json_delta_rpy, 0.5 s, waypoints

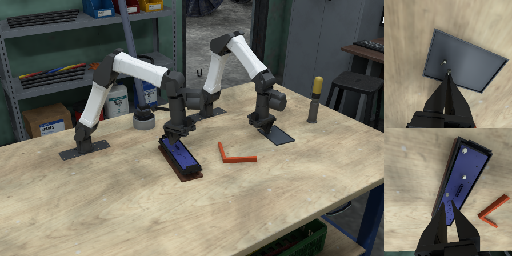R 327 -42 92, 8 7 -99, -36 93 4, 17. L 363 414 15, 0 1 -100, 100 1 0, 2. Camera 1456 -687 853, -74 48 -48, 54 84 0

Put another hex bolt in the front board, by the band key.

{"right": {"position": {"x": 38.4, "y": 41.4, "z": -0.5}, "rotation": {"roll": -5.9, "pitch": -19.3, "yaw": 23.1}, "grip": 0.19}, "left": {"rotation": {"roll": 0.0, "pitch": 0.1, "yaw": 0.0}, "grip": 0.00}}
